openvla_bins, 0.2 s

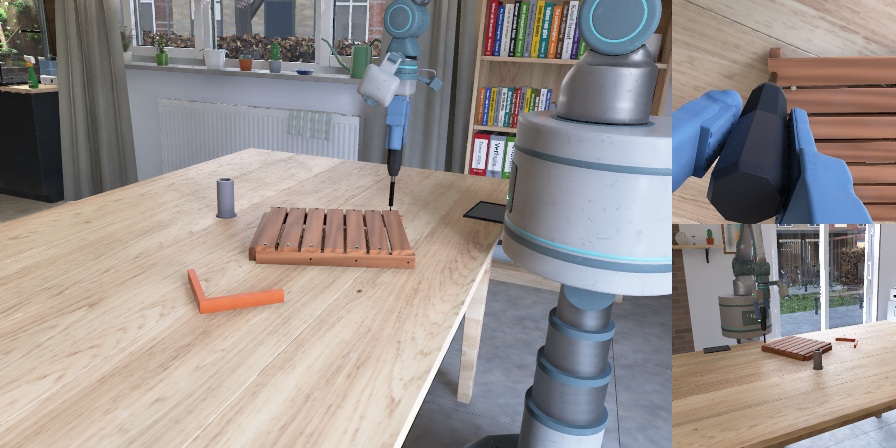R 124 -172 1198, -7 94 32, -31 29 -91, 29. Base. Camera 405, 3 -95 -32

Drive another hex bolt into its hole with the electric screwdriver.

129 128 128 128 128 128 0 128 128 128
